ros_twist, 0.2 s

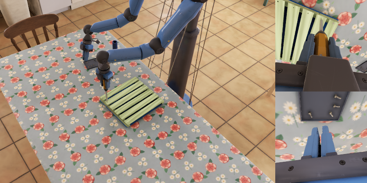R 502 -384 61, 33 17 -93, -16 98 12, 9. L 585 55 202, 0 -1 -100, 26 -97 0, 29. Base. Camera 1132 1090 1414, -41 -54 -74, -81 59 2

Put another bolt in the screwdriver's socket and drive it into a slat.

right_twist: {linear: {x: -0.010, y: -0.043, z: -0.041}, angular: {x: -0.39, y: -0.15, z: 0.35}}
right_gripper: {position: 0.009}
left_twist: {linear: {x: 0.000, y: 0.000, z: 0.000}, angular: {x: 0.00, y: 0.00, z: 0.00}}
left_gripper: {position: 0.000}
cmd_vel: {linear: {x: 0.000, y: 0.000}, angular: {z: 0.00}}
